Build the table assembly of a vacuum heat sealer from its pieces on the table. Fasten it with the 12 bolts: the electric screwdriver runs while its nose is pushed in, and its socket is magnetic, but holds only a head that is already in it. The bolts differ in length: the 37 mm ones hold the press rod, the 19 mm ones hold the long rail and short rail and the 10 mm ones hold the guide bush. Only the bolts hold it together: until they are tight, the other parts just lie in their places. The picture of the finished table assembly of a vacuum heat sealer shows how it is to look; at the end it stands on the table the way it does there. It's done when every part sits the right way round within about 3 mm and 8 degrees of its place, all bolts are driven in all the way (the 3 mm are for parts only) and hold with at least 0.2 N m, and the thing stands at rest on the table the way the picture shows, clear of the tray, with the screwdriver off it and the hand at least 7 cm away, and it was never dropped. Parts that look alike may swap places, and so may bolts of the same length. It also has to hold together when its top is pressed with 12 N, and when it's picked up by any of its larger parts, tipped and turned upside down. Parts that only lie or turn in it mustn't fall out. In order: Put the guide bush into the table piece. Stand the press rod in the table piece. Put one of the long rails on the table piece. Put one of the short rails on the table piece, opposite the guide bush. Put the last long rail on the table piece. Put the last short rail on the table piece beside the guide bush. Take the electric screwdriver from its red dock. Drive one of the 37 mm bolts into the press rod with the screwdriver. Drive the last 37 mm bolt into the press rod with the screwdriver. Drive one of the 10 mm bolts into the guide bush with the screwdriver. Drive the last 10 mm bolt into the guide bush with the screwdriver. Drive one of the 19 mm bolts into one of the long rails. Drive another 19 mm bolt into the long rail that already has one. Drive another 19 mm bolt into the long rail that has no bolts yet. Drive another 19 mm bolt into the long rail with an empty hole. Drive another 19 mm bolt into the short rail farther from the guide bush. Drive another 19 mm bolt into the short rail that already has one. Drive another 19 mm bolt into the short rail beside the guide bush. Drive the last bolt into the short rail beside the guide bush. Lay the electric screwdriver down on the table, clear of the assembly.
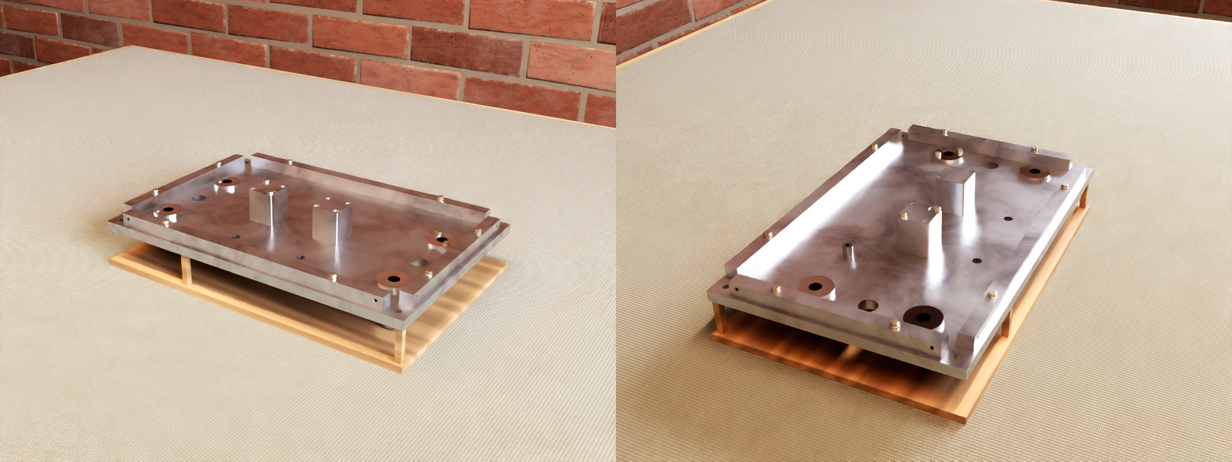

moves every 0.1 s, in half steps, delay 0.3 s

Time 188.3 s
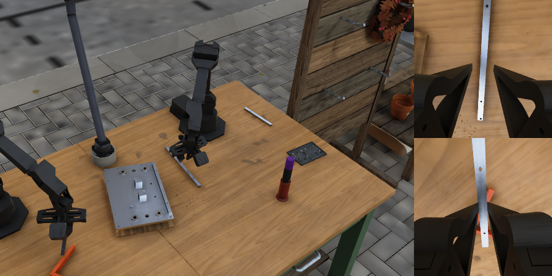C539 R409839533496600492599505511011 L496848644484597518583504556032

R596480535499546489500
R593480532499546489500
R592480534499548489500
R589480537499548489500
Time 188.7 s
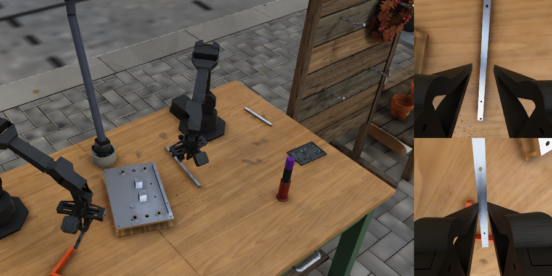C539 R421838539497600491599502487011 L496848644484597518583504556032

R587482538499548489500
R585482540499548489500
R583480537499548489500
R583478537499548489500
